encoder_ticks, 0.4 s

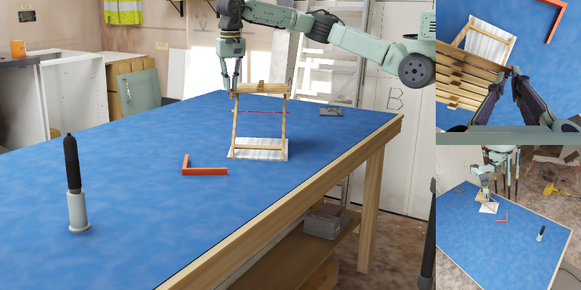R joints 9 107 -82 74 -77 102 -72, 736 291 225, 2 -2 -100, 65 76 0, 12. Torso joints 621. Base. Camera -122 1554 529, 56 -77 -32, -81 -58 -1
2146,3266,1112,2893,1171,3213,1231,12,621,0,0,2048

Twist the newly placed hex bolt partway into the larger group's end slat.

2146,3266,1112,2894,1170,3213,1224,0,621,0,0,2048
